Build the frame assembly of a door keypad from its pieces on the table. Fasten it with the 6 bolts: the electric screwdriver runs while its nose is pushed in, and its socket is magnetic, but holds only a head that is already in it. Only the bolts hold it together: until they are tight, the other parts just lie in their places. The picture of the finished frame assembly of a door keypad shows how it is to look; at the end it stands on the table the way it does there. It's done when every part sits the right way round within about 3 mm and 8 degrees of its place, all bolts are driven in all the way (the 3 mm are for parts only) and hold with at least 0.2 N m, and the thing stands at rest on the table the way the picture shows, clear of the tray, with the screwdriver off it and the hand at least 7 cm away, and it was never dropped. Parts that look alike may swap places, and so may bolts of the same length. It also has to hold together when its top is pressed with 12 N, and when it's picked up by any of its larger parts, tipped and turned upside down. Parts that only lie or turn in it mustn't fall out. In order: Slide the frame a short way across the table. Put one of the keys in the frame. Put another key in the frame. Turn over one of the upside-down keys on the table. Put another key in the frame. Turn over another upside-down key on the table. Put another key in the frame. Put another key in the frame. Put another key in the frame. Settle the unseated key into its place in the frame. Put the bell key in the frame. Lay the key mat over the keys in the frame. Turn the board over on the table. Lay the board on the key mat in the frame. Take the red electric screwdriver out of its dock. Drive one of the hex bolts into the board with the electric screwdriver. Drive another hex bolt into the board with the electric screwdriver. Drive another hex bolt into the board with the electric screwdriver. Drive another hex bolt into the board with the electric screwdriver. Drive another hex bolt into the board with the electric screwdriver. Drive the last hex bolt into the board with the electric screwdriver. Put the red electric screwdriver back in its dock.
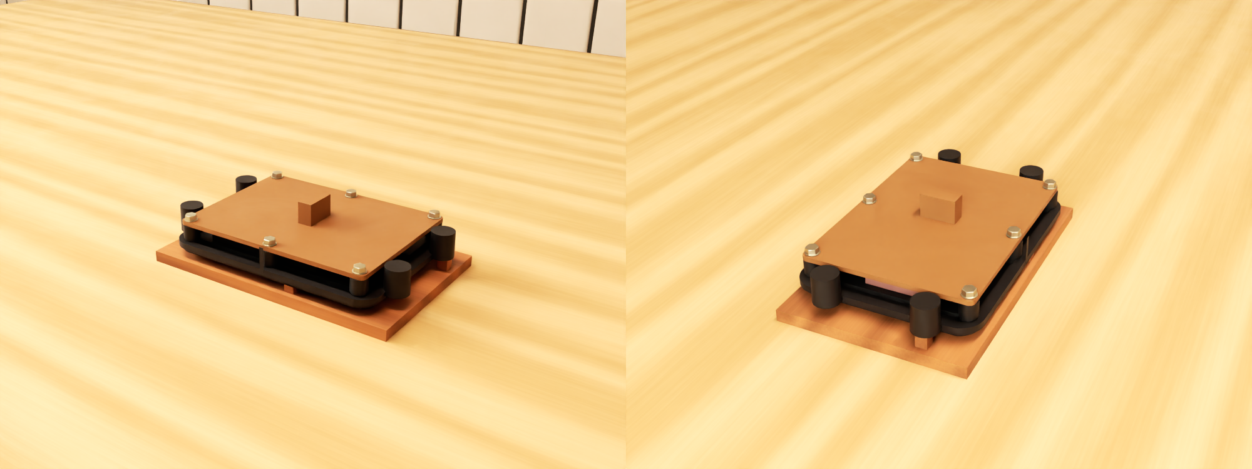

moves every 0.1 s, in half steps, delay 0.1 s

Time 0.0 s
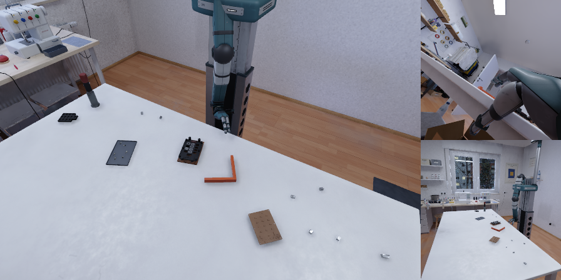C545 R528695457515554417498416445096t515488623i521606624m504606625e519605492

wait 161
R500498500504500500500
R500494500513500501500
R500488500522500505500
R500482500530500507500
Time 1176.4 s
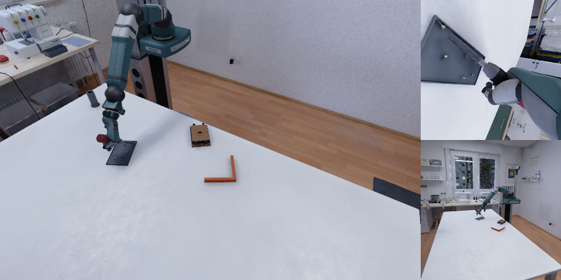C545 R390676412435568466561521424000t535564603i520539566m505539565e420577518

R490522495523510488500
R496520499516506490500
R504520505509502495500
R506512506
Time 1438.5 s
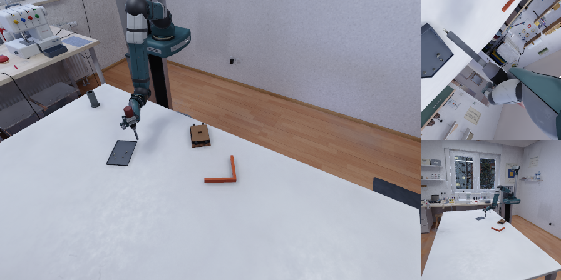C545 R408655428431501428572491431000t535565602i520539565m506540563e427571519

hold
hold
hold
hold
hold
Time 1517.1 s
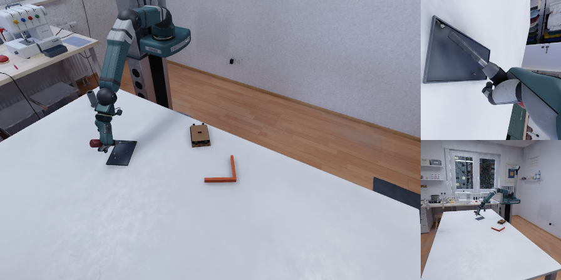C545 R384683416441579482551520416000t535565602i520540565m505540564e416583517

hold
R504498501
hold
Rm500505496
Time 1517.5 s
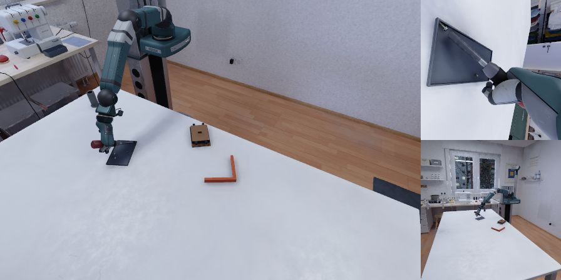C545 R385684416441579482551520416000t535565602i520540565m505540564e416583517

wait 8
Ri501508492
hold
hold
hold
hold
Ri501509493
hold
hold
hold
Rm501505497
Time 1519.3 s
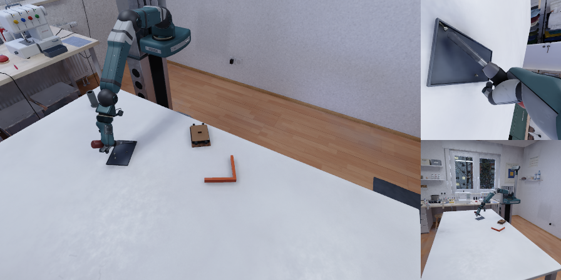C545 R385684416441579482551520416000t535565602i520540565m505540564e416583517

hold
hold
hold
hold
hold
Rm500505496
hold
hold
hold
hold
Rm500505496
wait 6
Rm499504496
R504498499502498499500
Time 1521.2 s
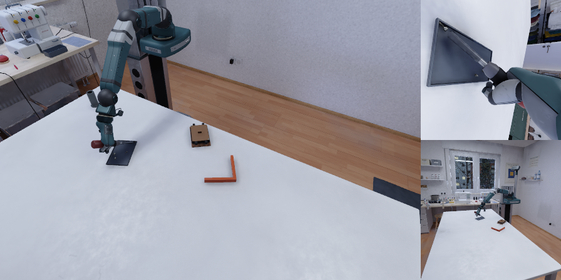C545 R385684416441579482551520416000t535565602i520540565m506540564e416583517

R511500494503496501500
R514500493503494501500
R512500498503496501500
R509502501502498499500m501505497
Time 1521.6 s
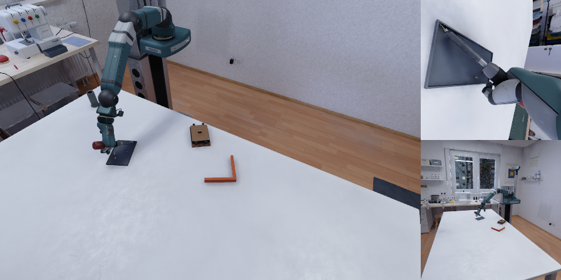C545 R387684415441578482553522418000t535565602i520540565m505540564e417584517

R507502502
R507500502
R506500504
R506502504
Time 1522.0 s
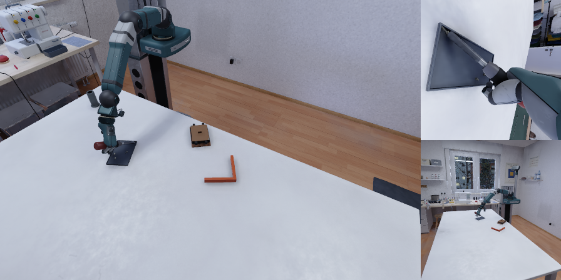C545 R387685415441579482554522419000t535565602i520540565m505540564e417584517

R503502503
R503502503
Rm500504496
R503500503
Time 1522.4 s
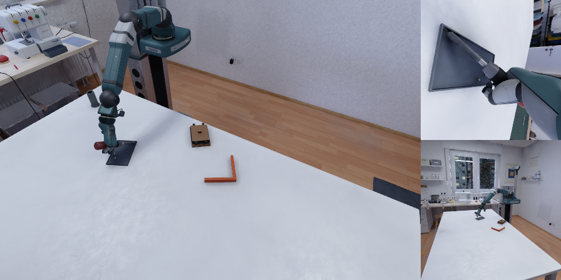C545 R387685416441579482554522418000t535565602i520540565m505540564e417584517

R499500509497504497500
R495500515494508494500
R491502518494510494500
R491502518494510494500
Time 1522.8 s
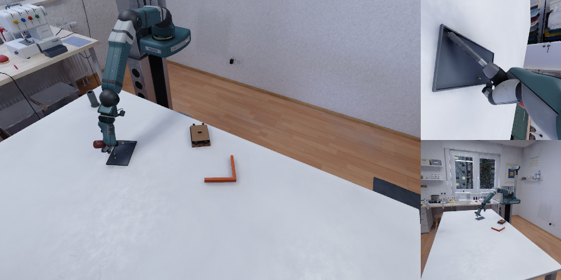C545 R386685418442580483550518415000t535565602i520540565m505540564e417583517

R493502517491510493500
R493502517491510493500
R494502519492510494500
R494500519492510494500
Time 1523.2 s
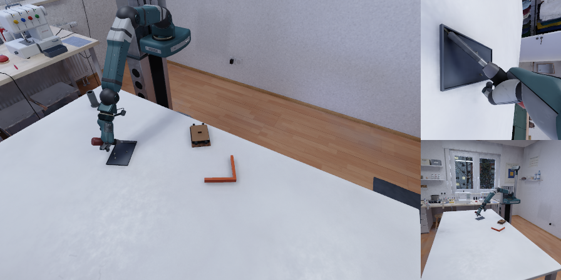C545 R384686421445582483543511410000t535565602i520540565m505540564e415580518

R496500520490510495500
R496500518490508495500i502508492m501505497
R498500518490508495500
R498500518488508496500
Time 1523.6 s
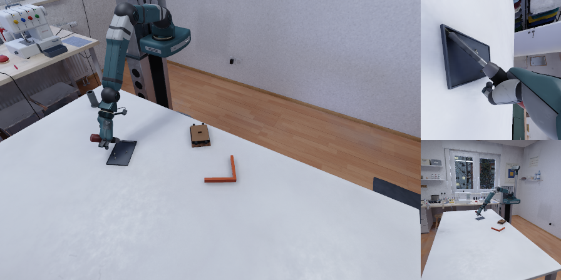C545 R382686424447583482536502407000t535565602i521540565m506540563e414577520

R498502518487508494500
R500502517487508494500
R501502515488508496500m500505497
R501500515488506496500
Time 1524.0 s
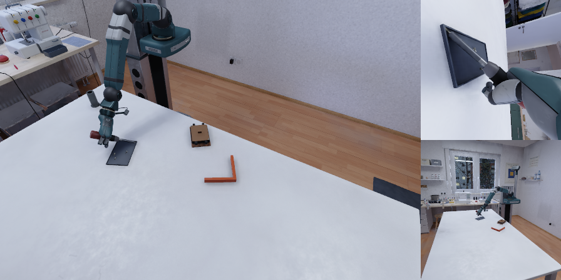C545 R381686428449583477529492405000t535565602i521540565m506540564e413575521

Ri500509493
hold
hold
R504496501m499505497
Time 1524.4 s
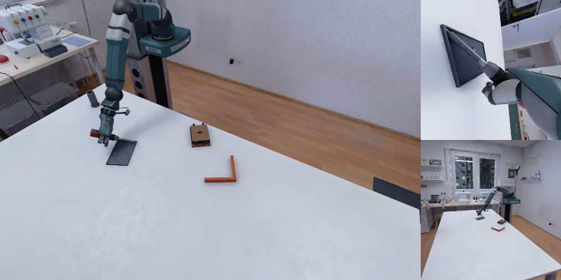C545 R381686429450583475526487404000t535565602i520540565m506540564e413575521

R506494500
R506494500498498501500
R506494500i501508492
hold
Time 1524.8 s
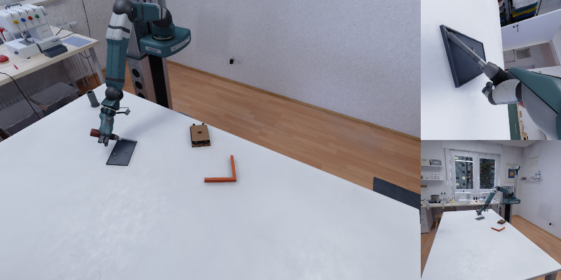C545 R381686429449582474527487405000t535565602i520540565m505540564e413574521

R504496499
R502494499
R499494498m501505496
R497492497
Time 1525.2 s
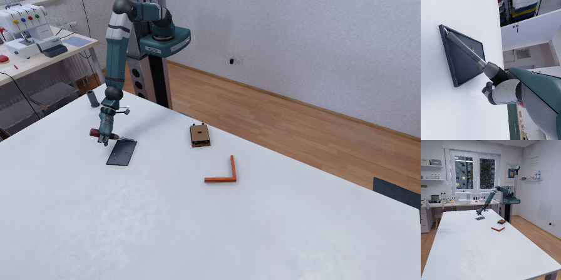C545 R381685429449582474527487405000t535565602i520540565m505540564e413574521

R496492499501500497500i502509493
R497490499499500498500
R501484497499498503500
R508476497496494506500
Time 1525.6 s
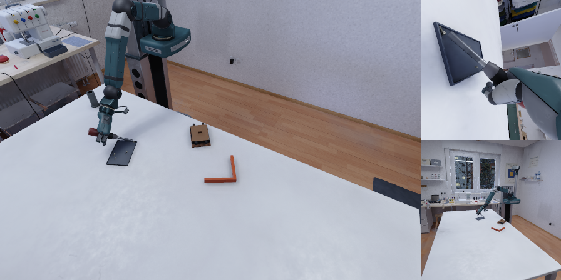C545 R379683428449582474527487405000t535565602i521540565m506540564e412573522

R514470493492490513500
R518468490489486518500
R522470490488486521500
R525468491487484524500
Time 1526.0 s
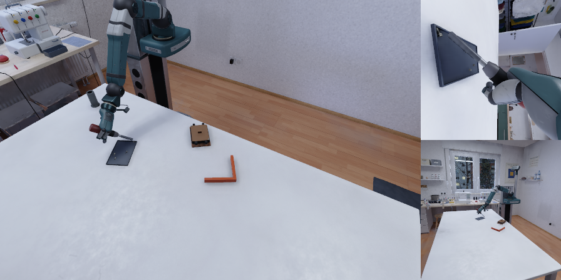C545 R382677426442574465536485408000t535565602i521540565m506540564e414570522

R527468493486484526500
R530468496486484526500
R531470498486486526500i501509493
R532470500485486524500
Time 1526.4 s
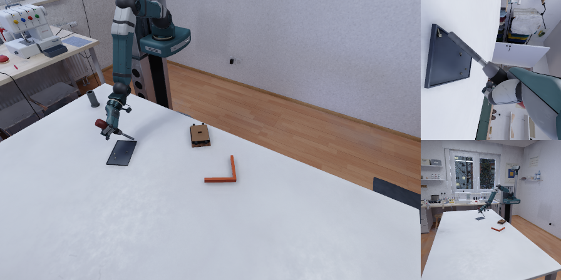C545 R388670424434557451550484415000t535565602i521540565m506540564e417568522

R533472503484488527500
R534472505484488527500
R534474507484488527500
R535474509484490527500
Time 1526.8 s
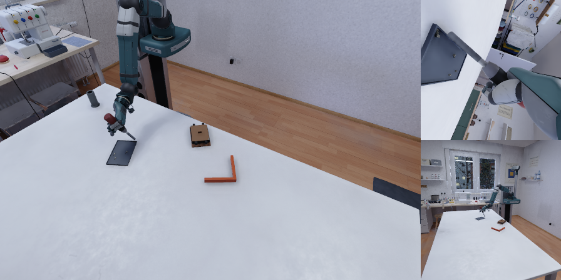C545 R395663425430536439561485422000t535565602i520540565m506540564e421567522

R534476513484490527500
R535478515484492527500
R535484515485492524500m500505497
R532486512486494522500
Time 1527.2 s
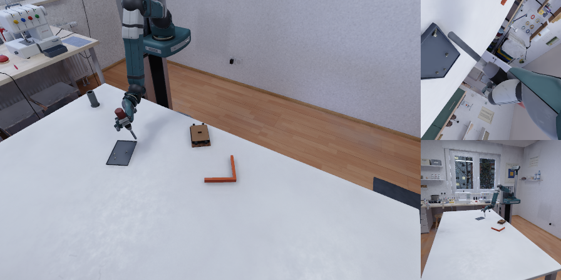C545 R402657427429514431569490428000t535565602i520540565m506540564e424568521

R525490510489496517500i500509493
R518494509491498511500
R510496505496498506500
R503498501
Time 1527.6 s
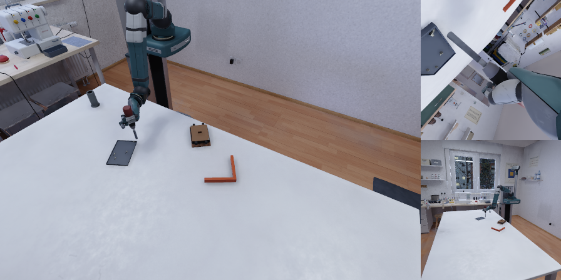C545 R407655429431500428572492431000t535565602i520540565m505540564e427570520

hold
Ri502509493
hold
Rm500504496
hold
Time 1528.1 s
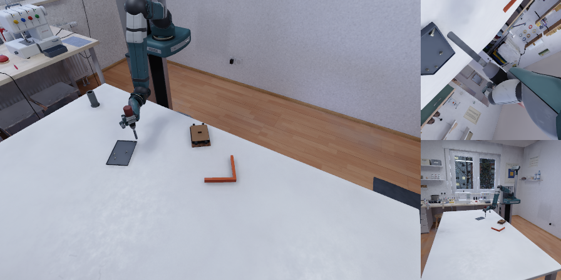C545 R407655429431500428572493431000t535565602i520540565m505540564e427570519

hold
hold
hold
hold
hold
hold
hold
hold
Rm500505496
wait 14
Rm501505496
R489502500502502499500
R473506497502504499500
R465508495499506498500
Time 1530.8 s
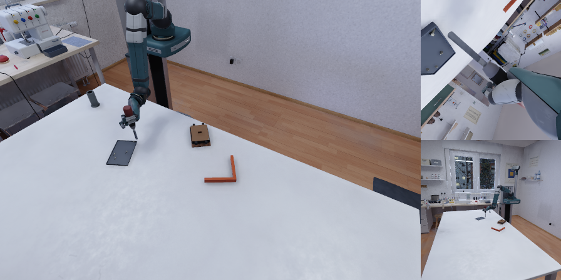C545 R407655429430500428571493430000t535565602i520540565m506540564e427571519

R463510496499506498500
R473514497502504499500
R487518498m500505496
R496520501
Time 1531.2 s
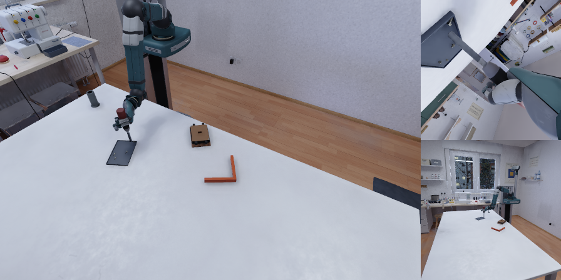C545 R399657428427500431569493428000t535565602i520540565m506540564e423574519

R500518500
R500512500
R501514502
R500512500
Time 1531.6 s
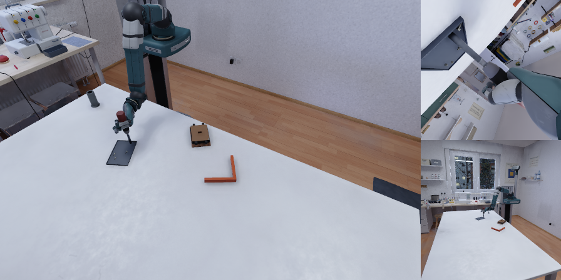C545 R399661428427500431568492427000t535565602i520540565m506540564e423577518

Rm500505496
R500502500
R500492500
R498484501500500500500
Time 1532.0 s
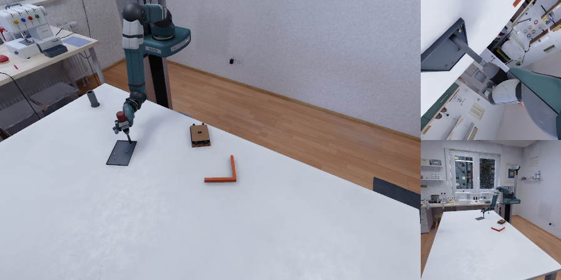C545 R399661428427501431568492427000t535565602i520540565m505540564e423577518

R496478499501500497500
R487482494506502492500
R480498490511504483500
R475510488515506476500
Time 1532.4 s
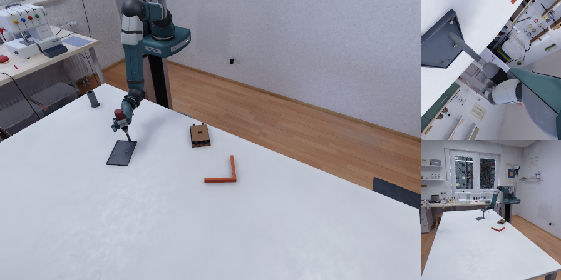C545 R398658427427505432568492427000t535565602i520540565m505540564e423573519

R470514487518506473500
R470518487519508470500
R473520488521508469500
R473522490521510469500m500505497
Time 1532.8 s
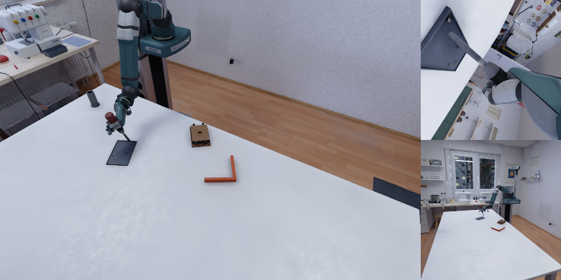C545 R391662424427526437562489422000t535565602i520540565m505540564e420570521

R472524493519512470500
R473528497519512470500
R478528499519512470500
R479528501517514471500
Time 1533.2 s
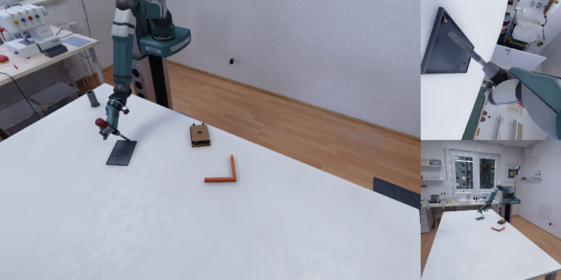C545 R385669423430551449553488416000t535565602i520540565m505540564e417570522

R482528502517514471500
R484528503517516471500
R484528508518516473500
R487526511517514475500
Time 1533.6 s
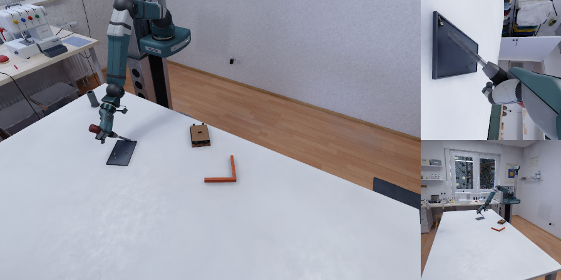C545 R380677424439570464541489409000t535565602i520540565m505540564e414571522

R491522510514514480500m500504496
R498520507510510486500
R508520506506504492500
R511512502
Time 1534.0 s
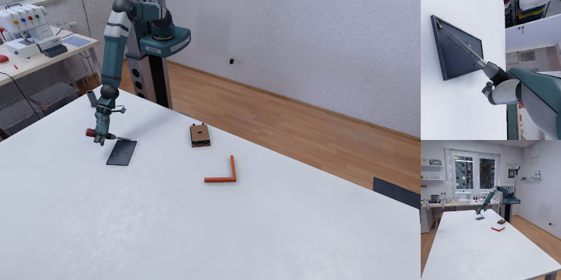C545 R378683427447582478530494405000t535565602i520540565m505540564e412574521

R507504502499500498500
hold
hold
hold
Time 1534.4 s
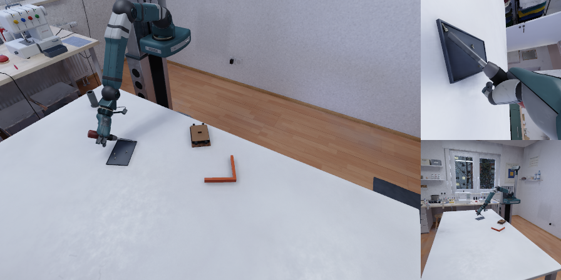C545 R379685427448583479530494405000t535565602i520540565m505540564e412575521

hold
hold
hold
hold
hold
hold
Rm501504496
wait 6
Ri501509494m500505497
hold
hold
hold
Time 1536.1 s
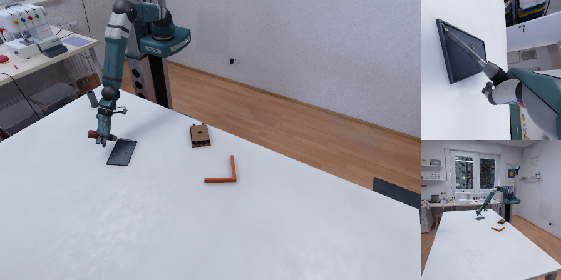C545 R379685427448583479530494405000t535565602i520540565m506540564e412575521

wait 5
Ri502509493
Rm499504496
hold
hold
Rm500504496
Ri501509493
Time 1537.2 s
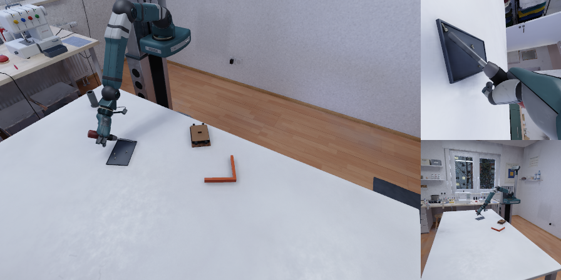C545 R379685427448583479530494405000t535565602i521540565m505540564e412575521

hold
hold
hold
Ri501509493
Rm501504496
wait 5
R504498499
R506500498501500497500i500509493
R508500499
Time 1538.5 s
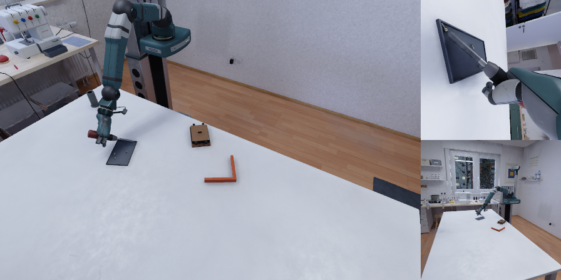C545 R379685427448583478530494405000t535565602i520540565m506540564e413575521

R508500499
R506500500
R507502502m500504497
R507502502500498500500i502509493
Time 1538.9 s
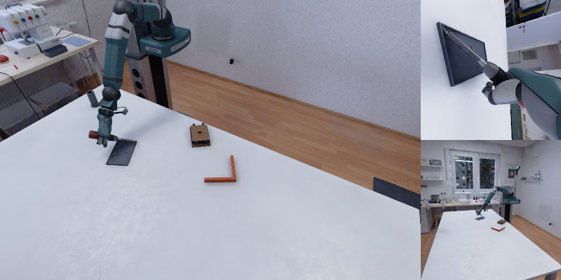C545 R380685427449583479530494405000t535565602i520540565m506540564e413575521

R506502500
R504502501
R503502503
R503500503
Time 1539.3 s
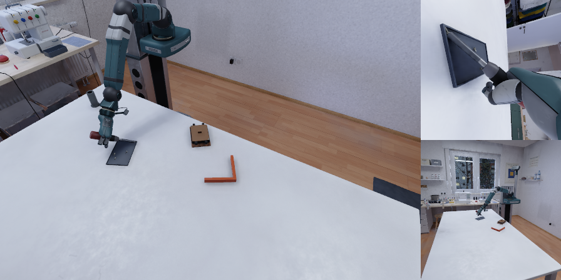C545 R381686427449583478530494405000t535565602i520540565m505540564e413575520

hold
R505500496504496501500
R507500489510492503500
R508500487512490504500
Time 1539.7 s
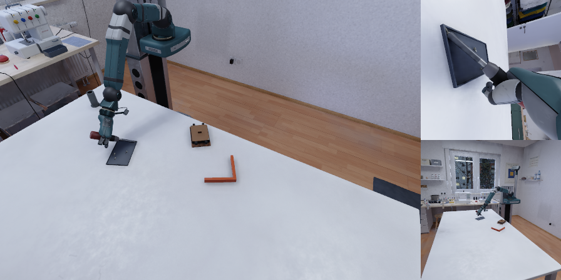C545 R381686427449583479531495405000t535565602i520540565m505540564e413576520

R508498487512490504500
R508498487510490505500
R507498485511488507500
R509498484509488507500
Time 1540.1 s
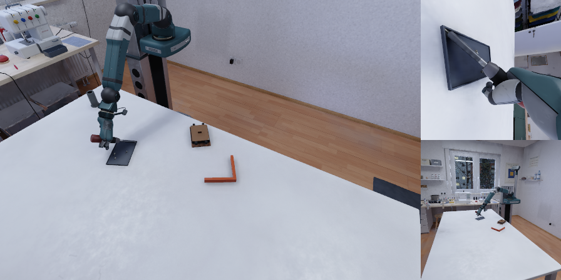C545 R383686424447583483537505407000t535565602i520540565m505540564e414578519

R510496486508488506500
R508496487508488506500
R508498487506488506500m500504496
R510496486506488506500
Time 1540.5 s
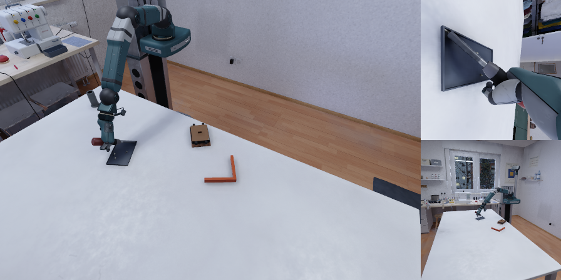C545 R385686420444582484545514412000t535565602i520540565m505540564e416581518

R512496485506488506500
R514496485506488506500
R514494485505488507500
R514496485505488507500
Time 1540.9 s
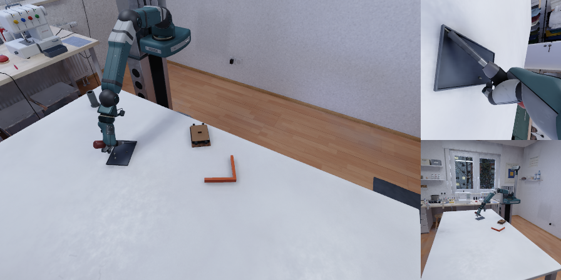C545 R387685417442580484552521417000t535565602i520540565m505540564e417583517

R514498485505488507500
R516498484505488507500
R516498486505488507500
R515498488505488507500
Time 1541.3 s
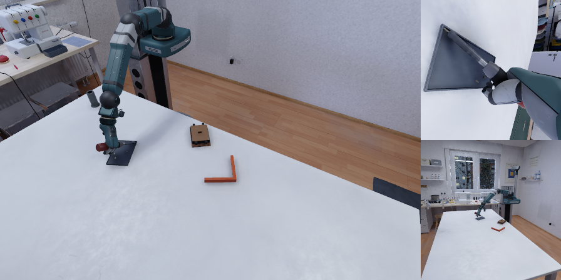C545 R389685414439577481558527423000t535565602i520540565m505540564e419587516

R515496488505488507500
R510496492501492504500
hold
R500496500
